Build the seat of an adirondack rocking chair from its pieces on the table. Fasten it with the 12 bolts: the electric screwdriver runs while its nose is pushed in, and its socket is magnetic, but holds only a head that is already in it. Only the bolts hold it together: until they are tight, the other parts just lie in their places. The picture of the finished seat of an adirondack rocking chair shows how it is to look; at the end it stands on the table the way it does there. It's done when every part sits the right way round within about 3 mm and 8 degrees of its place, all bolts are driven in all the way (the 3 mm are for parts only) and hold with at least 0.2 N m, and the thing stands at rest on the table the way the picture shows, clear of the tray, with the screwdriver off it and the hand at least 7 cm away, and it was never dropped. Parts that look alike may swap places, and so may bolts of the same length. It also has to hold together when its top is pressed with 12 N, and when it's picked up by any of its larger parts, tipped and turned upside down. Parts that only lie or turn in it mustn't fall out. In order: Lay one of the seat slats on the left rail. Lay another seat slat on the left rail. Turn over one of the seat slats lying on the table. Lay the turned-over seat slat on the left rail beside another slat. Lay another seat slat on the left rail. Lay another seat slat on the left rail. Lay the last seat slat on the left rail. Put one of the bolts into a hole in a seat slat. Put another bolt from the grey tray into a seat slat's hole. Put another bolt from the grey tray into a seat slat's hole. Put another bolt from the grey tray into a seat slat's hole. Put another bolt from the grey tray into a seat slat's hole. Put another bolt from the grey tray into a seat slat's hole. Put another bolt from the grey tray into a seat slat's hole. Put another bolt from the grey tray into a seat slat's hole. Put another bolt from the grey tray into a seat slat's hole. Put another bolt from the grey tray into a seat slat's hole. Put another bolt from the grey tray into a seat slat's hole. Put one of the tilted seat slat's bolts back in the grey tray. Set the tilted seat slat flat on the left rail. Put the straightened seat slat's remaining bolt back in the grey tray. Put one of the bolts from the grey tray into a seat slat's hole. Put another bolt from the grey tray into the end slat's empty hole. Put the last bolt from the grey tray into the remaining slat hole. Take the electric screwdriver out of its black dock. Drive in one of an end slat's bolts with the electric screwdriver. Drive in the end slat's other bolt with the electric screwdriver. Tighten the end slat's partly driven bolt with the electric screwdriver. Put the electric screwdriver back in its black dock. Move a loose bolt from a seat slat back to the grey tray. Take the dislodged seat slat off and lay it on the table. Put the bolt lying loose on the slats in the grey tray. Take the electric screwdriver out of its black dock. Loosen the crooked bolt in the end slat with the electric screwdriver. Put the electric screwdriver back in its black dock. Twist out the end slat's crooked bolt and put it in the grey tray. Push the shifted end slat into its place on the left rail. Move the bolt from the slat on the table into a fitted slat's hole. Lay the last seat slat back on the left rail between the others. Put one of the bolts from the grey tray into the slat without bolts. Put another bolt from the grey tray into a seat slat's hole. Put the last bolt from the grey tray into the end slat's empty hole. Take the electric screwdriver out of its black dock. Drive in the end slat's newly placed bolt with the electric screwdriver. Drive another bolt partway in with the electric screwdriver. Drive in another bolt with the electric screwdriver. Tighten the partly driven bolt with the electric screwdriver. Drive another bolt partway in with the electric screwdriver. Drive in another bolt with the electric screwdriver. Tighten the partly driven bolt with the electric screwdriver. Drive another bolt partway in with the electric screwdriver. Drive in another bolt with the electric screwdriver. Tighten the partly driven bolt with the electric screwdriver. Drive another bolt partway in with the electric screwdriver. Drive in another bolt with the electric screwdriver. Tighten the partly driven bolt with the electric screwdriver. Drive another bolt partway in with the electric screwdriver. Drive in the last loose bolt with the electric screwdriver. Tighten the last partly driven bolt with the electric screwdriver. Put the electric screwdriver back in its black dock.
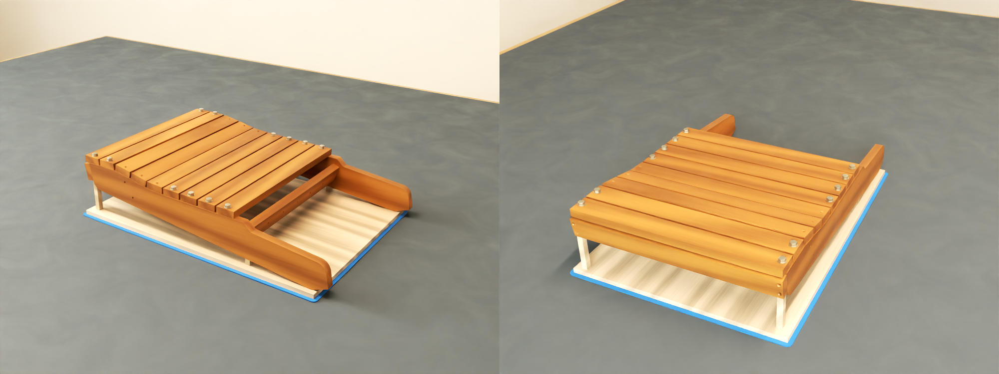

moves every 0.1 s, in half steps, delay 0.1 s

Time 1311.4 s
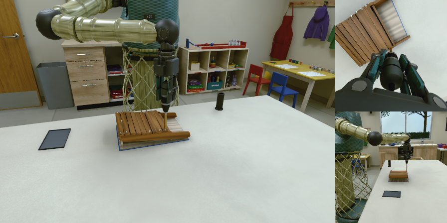C526 R499573441501600500591499459035e384513478

R500498500500398500500
R500498500500398500500e502482494
R500496500500398500500
R500496502500398500500
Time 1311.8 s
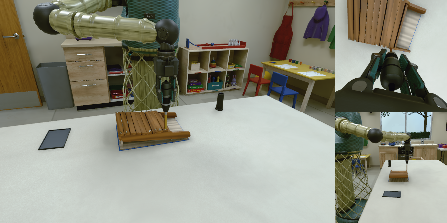C526 R499573440501600500594499533035e384508476

R500496502500396500500e502482496
R502496500500398500500
R500498500500398500500
R500496500500398500500e504484496
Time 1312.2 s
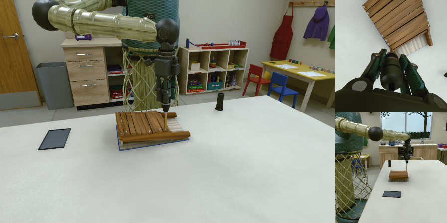C526 R499573441500600501553499585035e384504475

R500496502502398500500
R500498502502398500500
R500496500500398500500e502484496
R502496502500398500500
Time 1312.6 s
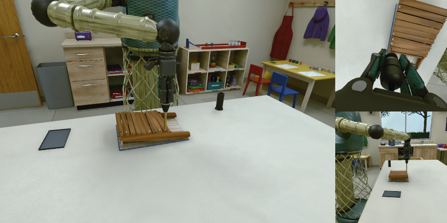C526 R499573440500600501470499596035e385500474

R502496502500398500500
R500496500500398500500e502486498
R500498502500398500500
R500498502500398500500
